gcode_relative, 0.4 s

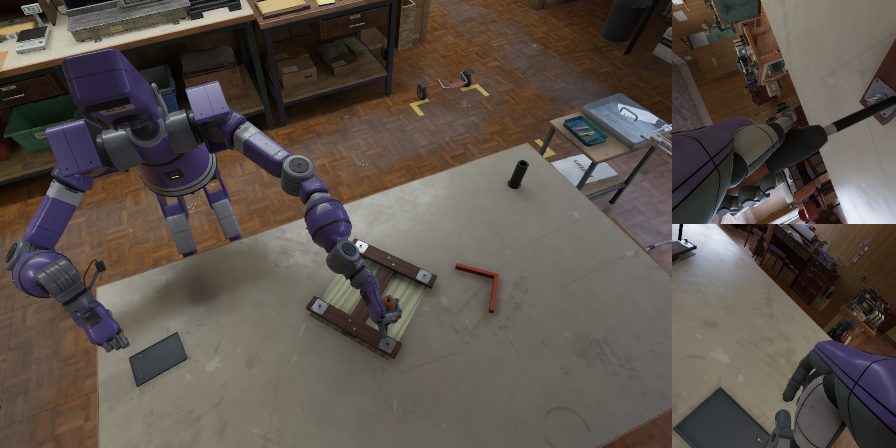R 559 -210 172, 0 0 -100, 94 35 0, 4, tips 18 33 106, 18 61 108, 6 43 74, -10 40 66. L 796 482 185, 47 82 -33, -85 52 9, 0, tips 65 -96 79, 21 -30 71, 5 -25 64, -11 -25 57. Base. Camera 1136 202 1119, -58 19 -79, 37 93 -5

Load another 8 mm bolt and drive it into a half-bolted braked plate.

T1 G91 G1 X2.4 Y-1.9 Z-6.1
T2 G91 G1 X0.4 Y0.3 Z7.3
